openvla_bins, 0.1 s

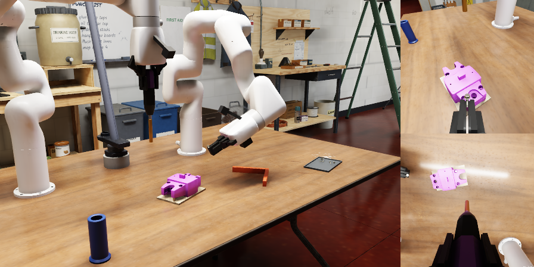R -150 -153 1095, 1 97 23, -70 17 -69, 32. L 51 46 1231, -80 55 -24, -38 -16 91, 2. Camera 472, -2 -97 -24

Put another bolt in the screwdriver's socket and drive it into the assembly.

128 128 128 128 128 128 0 111 128 121 125 125 138 0
